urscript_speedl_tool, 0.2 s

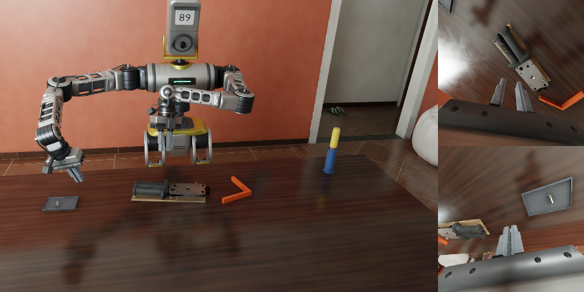R -469 707 1138, 26 93 27, -96 26 4, 4. L -175 626 1247, -2 94 -33, 79 22 58, 21. Base. Camera 823, 2 44 90, 100 -5 0

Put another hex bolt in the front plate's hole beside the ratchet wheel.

speedl(in_tool([-0.033, -0.221, 0.036, 0.38, -0.44, 0.42]), a=5) # right
rq_move(255) # right
speedl(in_tool([0.048, -0.155, -0.056, 0.25, -0.34, 0.49]), a=5) # left
rq_move(206) # left
set_base([0.000, 0.000, 0.00])
